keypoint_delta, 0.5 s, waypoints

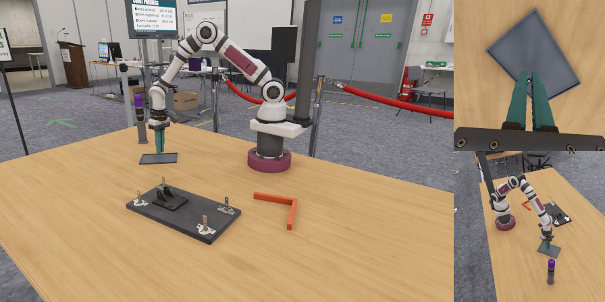R -277 435 1085, -8 100 4, -57 -1 -82, 6. Camera 1232, 0 38 93, 100 0 0

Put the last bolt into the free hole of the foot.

R518451463503501446505495462
